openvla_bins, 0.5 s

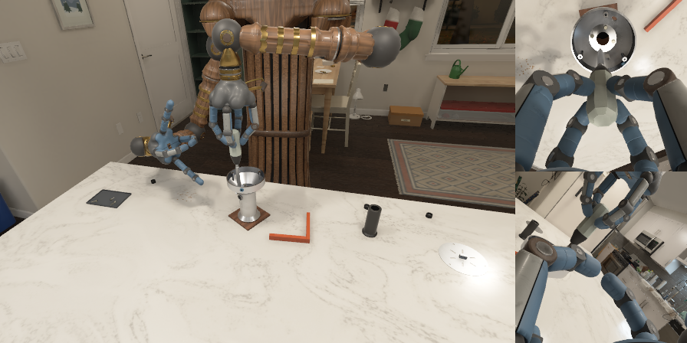R -229 -89 922, 82 4 -57, -51 48 -71, 8, tips 0 -14 163, 146 0 157, 0 14 163, -146 0 157. L -70 -98 833, 2 87 50, 98 8 -17, 27, tips 0 23 177, 22 -2 176, -3 -24 178, -25 2 178. Base. Camera 1434, -5 -85 -53

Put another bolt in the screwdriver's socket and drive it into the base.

128 128 128 128 128 128 11 128 128 128 128 128 128 128 128 128 128 128 128 129 130 129 128 128 128 15 128 128 128 128 128 128 128 128 128 128 129 128 128 128 128
